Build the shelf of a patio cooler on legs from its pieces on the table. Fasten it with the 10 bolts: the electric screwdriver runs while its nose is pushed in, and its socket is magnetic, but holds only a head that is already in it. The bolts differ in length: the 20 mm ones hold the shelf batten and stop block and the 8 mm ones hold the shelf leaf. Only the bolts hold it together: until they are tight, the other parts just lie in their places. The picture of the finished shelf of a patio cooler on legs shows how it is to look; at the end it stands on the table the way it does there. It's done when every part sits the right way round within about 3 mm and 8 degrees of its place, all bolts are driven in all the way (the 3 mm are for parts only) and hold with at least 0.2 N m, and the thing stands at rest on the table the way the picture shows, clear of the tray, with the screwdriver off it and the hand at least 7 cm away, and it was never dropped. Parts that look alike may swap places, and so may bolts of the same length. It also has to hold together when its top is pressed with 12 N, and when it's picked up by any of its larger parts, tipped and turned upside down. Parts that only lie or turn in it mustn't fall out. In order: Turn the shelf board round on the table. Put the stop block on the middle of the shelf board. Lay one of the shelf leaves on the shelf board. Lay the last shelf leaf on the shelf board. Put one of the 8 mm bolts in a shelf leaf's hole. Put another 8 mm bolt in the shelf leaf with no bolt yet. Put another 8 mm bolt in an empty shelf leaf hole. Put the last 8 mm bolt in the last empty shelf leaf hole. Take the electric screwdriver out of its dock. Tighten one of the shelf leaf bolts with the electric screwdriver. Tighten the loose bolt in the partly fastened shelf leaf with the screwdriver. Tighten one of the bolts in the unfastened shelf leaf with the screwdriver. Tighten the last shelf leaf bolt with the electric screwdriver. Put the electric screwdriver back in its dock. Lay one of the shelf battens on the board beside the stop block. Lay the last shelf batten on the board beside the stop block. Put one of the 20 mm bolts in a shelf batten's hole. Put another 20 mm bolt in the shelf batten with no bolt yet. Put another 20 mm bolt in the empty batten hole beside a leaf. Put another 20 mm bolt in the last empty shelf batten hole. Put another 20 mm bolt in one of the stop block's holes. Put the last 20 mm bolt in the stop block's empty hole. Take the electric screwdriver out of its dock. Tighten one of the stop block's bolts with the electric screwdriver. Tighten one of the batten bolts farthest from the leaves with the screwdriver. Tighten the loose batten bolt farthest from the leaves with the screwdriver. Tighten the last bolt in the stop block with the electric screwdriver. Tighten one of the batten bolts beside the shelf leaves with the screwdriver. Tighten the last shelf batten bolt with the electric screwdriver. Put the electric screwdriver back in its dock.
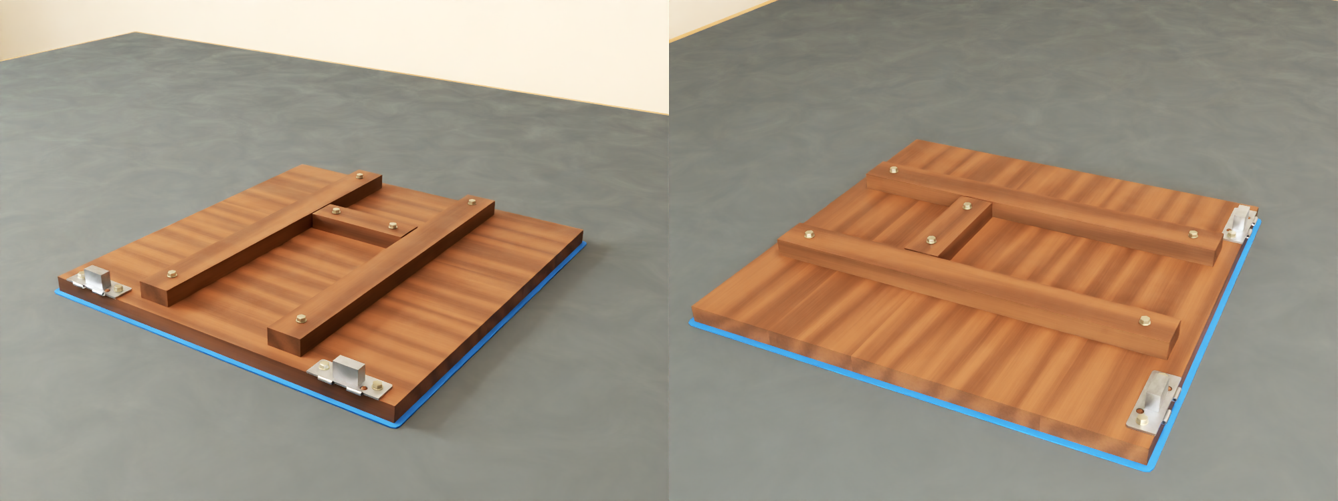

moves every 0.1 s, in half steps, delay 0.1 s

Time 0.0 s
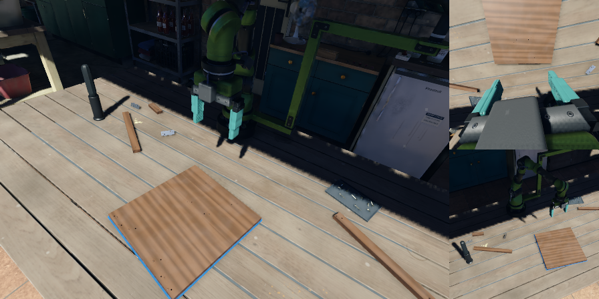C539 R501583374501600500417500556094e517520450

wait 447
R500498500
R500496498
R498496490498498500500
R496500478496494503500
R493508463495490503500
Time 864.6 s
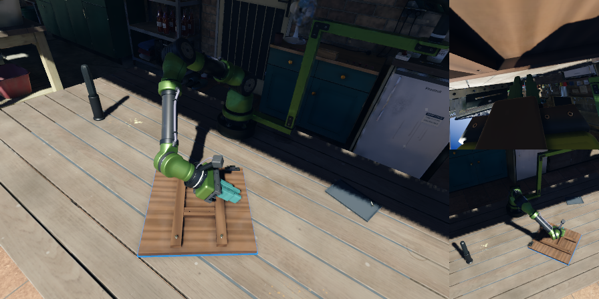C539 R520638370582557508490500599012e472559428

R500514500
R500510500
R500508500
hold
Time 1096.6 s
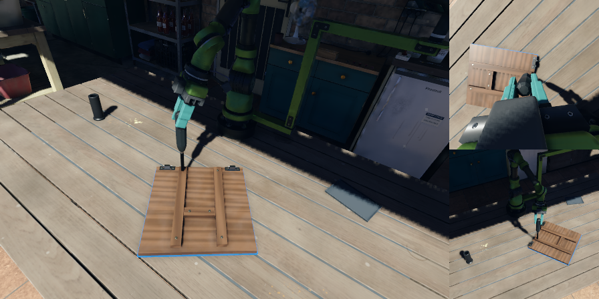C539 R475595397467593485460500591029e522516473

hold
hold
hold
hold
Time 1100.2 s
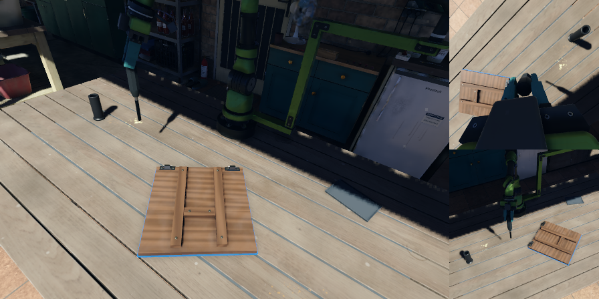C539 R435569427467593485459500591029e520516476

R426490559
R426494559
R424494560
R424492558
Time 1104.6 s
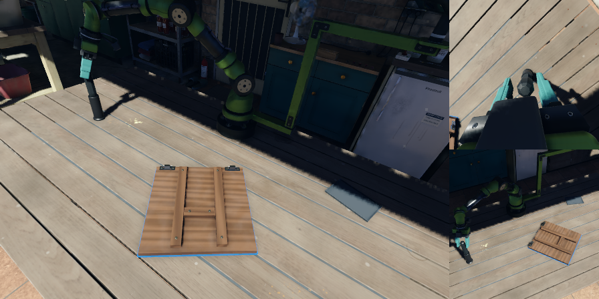C539 R374600475467593485459500591050e469538468

R500494502
R500486500500500500520
R500476500
R500466500
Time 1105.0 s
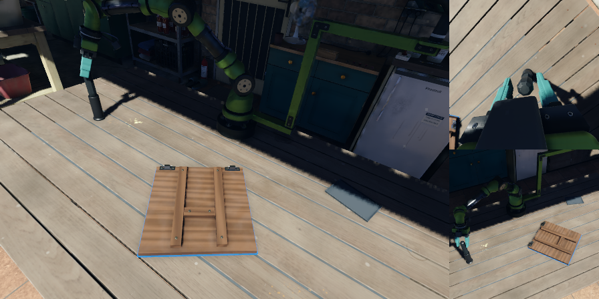C539 R374598475467593485459500591050e470537468

R500458500
R500452500
R500448498
R500452500
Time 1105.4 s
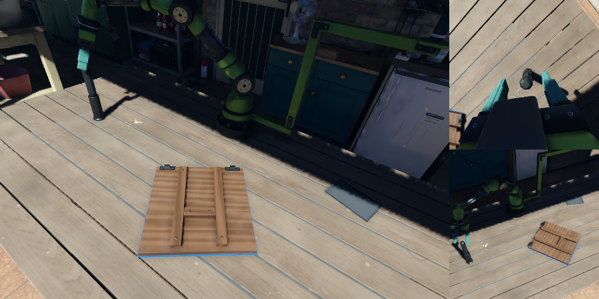C539 R374589475467593485459500591070e470537469

R500466500
R500478500
hold
hold
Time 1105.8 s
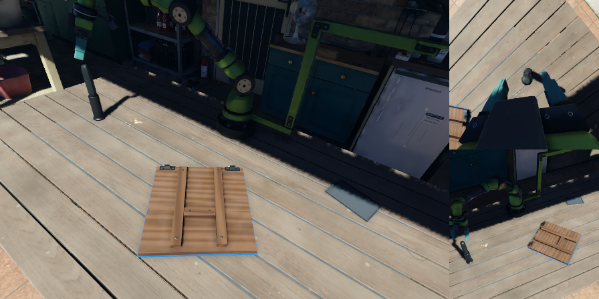C539 R375581475467593485459500591070e470537470

hold
hold
hold
hold
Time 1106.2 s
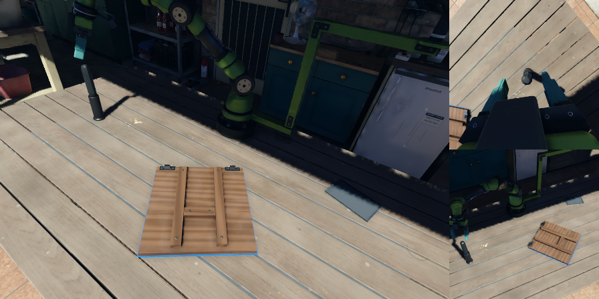C539 R375581475467593485459500591070e470537470

hold
hold
hold
hold
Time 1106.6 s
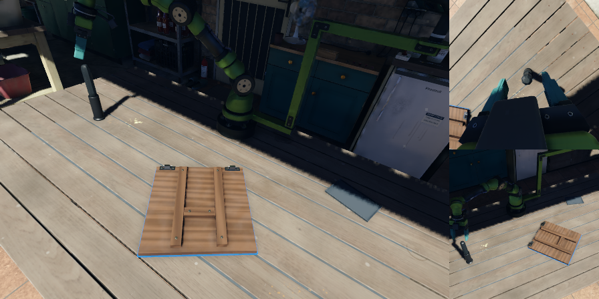C539 R375581475467593485459500591070e470537470

done
